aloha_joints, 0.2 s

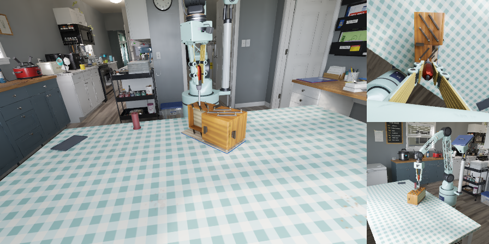R joints 13 5 130 1 46 136, 488 -97 288, 0 2 -100, 50 -86 -1, 27. Torso joints 11. Base. Camera 1327 -249 430, -92 7 -39, 10 99 -6
[0.222, 0.084, 2.263, 0.017, 0.794, 2.377, 0.15, 0.011, 0.000, 0.000, 0.000]

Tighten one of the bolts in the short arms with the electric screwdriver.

[0.221, 0.086, 2.268, 0.014, 0.786, 2.381, 0.00, 0.011, 0.000, 0.000, 0.000]
